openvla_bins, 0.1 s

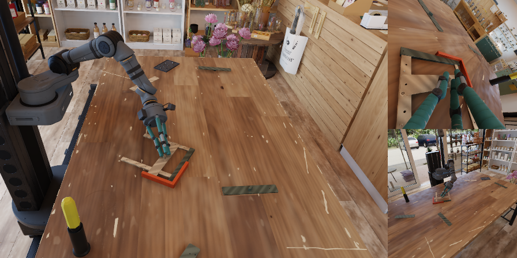R -112 88 1142, 31 86 -41, 21 -48 -85, 18. Base. Camera 802, 6 -80 -60

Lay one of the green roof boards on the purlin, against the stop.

129 122 123 128 128 128 50 128 128 128
